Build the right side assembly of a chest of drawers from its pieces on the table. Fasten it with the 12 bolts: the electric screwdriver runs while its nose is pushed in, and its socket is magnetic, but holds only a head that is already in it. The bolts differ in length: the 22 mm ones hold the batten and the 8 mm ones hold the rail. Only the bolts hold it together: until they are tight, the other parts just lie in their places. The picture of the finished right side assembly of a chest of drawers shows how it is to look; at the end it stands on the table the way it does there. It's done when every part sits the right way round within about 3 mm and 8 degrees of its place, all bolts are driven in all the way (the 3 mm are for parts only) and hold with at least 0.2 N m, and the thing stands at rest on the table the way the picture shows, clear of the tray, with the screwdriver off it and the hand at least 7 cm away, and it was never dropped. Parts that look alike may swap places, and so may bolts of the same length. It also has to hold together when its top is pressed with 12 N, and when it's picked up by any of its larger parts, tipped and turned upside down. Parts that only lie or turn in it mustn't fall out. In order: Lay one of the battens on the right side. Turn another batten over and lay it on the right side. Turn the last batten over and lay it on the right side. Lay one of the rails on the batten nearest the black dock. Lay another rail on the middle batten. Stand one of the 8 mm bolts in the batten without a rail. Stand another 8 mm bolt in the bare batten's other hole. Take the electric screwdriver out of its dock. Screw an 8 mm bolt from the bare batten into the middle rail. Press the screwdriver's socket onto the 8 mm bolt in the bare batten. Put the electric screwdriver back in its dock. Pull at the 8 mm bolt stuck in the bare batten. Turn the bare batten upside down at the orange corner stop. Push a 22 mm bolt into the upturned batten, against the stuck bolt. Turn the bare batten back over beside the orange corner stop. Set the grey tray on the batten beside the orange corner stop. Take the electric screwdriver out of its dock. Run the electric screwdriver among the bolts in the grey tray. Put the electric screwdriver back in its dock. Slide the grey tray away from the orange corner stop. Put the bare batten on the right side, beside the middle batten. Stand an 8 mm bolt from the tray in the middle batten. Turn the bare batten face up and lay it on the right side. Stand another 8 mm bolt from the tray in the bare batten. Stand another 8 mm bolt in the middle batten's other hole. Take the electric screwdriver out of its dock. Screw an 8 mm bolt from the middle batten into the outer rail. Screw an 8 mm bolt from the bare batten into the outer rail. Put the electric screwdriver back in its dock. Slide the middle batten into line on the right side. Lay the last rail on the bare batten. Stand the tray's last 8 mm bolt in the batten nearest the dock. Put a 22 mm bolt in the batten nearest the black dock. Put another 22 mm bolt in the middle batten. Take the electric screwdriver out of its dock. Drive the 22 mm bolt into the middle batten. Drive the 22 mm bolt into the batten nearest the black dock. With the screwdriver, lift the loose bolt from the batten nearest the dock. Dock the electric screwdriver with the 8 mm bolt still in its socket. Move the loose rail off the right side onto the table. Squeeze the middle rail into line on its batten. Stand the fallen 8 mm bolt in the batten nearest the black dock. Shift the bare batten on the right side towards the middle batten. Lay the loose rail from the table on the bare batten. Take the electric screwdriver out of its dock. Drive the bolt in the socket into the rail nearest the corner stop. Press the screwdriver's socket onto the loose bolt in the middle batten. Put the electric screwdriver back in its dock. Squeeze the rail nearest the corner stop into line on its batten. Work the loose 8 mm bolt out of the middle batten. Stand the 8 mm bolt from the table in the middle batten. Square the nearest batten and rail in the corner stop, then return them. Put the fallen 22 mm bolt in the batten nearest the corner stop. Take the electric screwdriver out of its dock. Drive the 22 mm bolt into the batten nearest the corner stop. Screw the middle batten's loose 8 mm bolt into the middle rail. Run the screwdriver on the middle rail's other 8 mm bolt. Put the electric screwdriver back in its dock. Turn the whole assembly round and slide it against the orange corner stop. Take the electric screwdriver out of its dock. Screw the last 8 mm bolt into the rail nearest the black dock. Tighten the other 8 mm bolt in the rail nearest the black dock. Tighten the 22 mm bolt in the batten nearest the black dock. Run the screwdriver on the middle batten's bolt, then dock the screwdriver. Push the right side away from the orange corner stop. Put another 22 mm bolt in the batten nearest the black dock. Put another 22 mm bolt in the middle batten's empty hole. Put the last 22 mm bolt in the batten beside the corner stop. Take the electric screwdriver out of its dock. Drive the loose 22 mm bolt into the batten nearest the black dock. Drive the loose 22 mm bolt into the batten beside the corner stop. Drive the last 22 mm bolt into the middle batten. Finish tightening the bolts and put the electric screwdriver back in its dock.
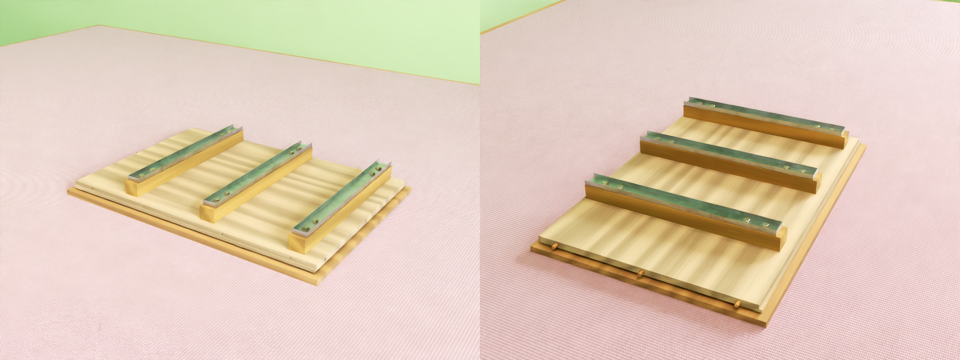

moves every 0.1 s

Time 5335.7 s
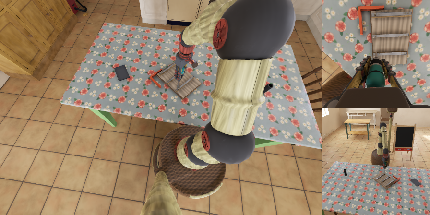C566 R531670383500600500574500568034e539536300

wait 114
R501497498
R502498498
R503499497
R504499495
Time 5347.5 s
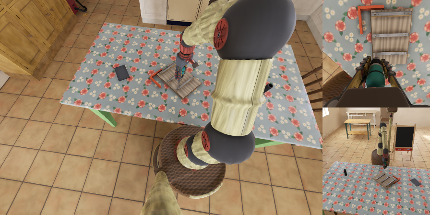C566 R532670382500600500574500568034e539536300

R503500495
R503500496
R502501498
R501501499
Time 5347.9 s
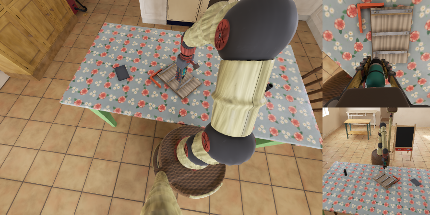C566 R533671381500600500574500568034e539536300

hold
R500499499
R500498499
hold
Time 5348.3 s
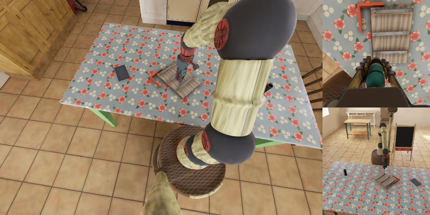C566 R533672381500600500574500568034e539536300

hold
hold
hold
hold
